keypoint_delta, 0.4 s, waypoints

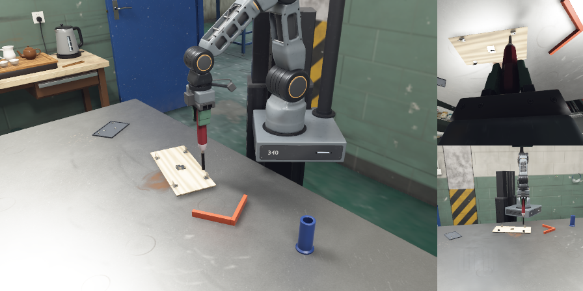R -61 491 1110, 1 100 0, 47 0 -88, 28. Base. Camera 1477, -1 47 88, 100 2 0

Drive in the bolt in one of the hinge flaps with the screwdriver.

R495497504514500475488500525 B500500500
